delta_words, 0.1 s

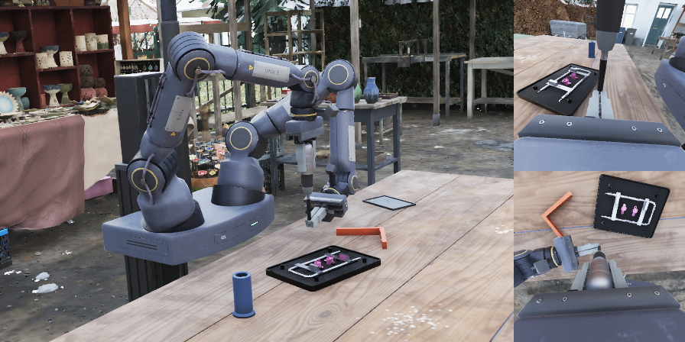R 109 356 1698, 1 100 0, -58 0 -81, 35. L 115 513 1708, -49 25 -84, -86 0 51, 2. Base. Camera 583, -1 21 98, 100 6 0

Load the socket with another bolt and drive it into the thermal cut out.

R right 0 tipaway 0 close 35 L up 1 tipaway 0 open 8 B500500500
